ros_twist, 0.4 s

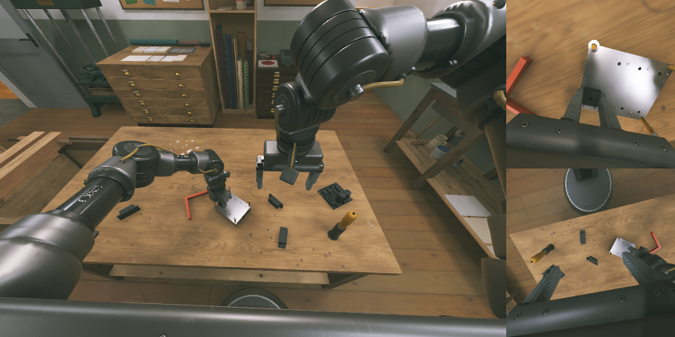R 381 -66 462, 0 0 -100, 0 100 0, 110. L 549 172 63, 1 1 -100, -58 -82 -1, 28. Base. Camera 129 3 801, 66 2 -75, 3 -100 0

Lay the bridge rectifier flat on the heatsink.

right_twist: {linear: {x: 0.000, y: 0.000, z: 0.000}, angular: {x: 0.00, y: 0.00, z: 0.00}}
right_gripper: {position: 0.110}
left_twist: {linear: {x: 0.000, y: 0.002, z: -0.010}, angular: {x: 0.00, y: 0.00, z: 0.00}}
left_gripper: {position: 0.000}
cmd_vel: {linear: {x: 0.000, y: 0.000}, angular: {z: 0.000}}
